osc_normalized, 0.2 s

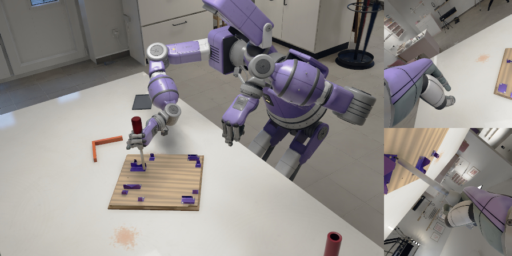R 662 -85 161, 92 -39 -3, 39 92 -3, 0, tips 35 64 102, 20 41 64, 5 40 64, -10 38 58. L 471 331 319, 0 0 -100, -97 -25 0, 5, tips 15 -32 124, 15 -62 125, 7 -44 74, -10 -41 66. Base. Camera 1052 1083 983, -43 -72 -55, -84 54 -6

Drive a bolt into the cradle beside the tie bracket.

[0.002, 0.000, -0.011, 0.000, 0.000, 0.000, 1.00, 0.000, 0.000, 0.000, 0.000, 0.000, 0.000, 0.000, 0.000, 0.000, 0.000, 0.000, 0.000, 0.000, 0.000, 0.000, 0.000, 0.000, 0.000, 0.89, 0.000, 0.000, 0.000, 0.000, 0.000, 0.000, 0.000, 0.000, 0.000, 0.000, 0.000, 0.000, 0.000, 0.000, 0.000]
